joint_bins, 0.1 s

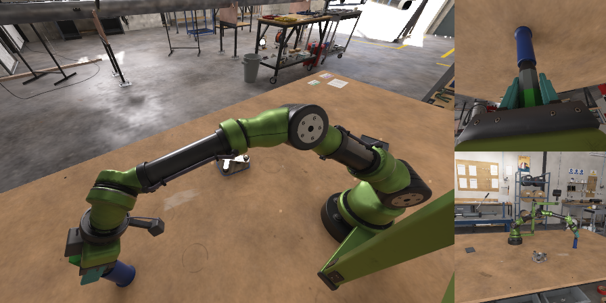R joints -48 56 34 54 -37 50 -20, 278 622 142, 8 55 -83, -99 17 2, 38. Camera 46 452 550, 57 -42 -70, -59 -80 0

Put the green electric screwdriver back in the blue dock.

128 128 128 128 128 128 128 167
